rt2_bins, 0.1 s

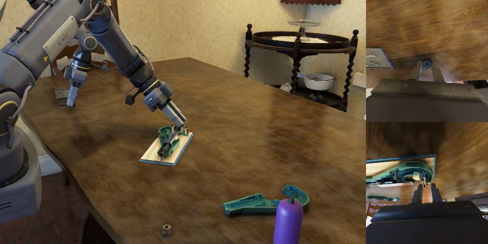R 605 -37 50, 46 -50 -73, 73 68 0, 21. L 403 371 28, -33 9 -94, -29 -96 1, 26. Base. Camera -16 -1023 511, 50 78 -37, 84 -54 1

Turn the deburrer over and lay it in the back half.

0 124 127 141 144 128 122 168 128 123 140 121 126 146 255 128 128 128
